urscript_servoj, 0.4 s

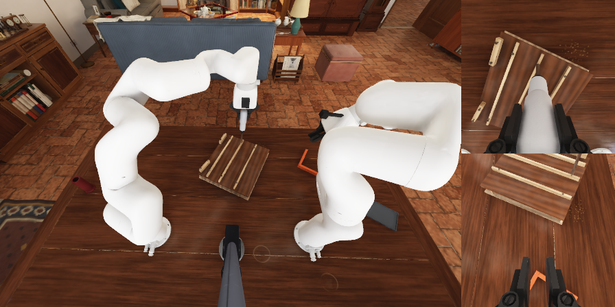R joints -93 -24 58 128 48 97 39, 415 -354 250, 0 64 -77, 100 0 0, 17. L joints 27 26 16 77 -7 78 43, 529 -43 264, 0 0 -100, 0 -100 0, 34. Camera -87 2 799, 59 2 -81, 3 -100 0
servoj([-1.6190, -0.4145, 1.0094, 2.2388, 0.8429, 1.6919, 0.6894]) # right
rq_move(207) # right
servoj([0.4705, 0.4508, 0.2706, 1.3519, -0.1198, 1.3569, 0.7439]) # left
rq_move(158) # left

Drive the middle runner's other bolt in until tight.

servoj([0.4682, 0.4456, 0.2699, 1.3769, -0.1201, 1.3375, 0.7451]) # left
rq_move(255) # left
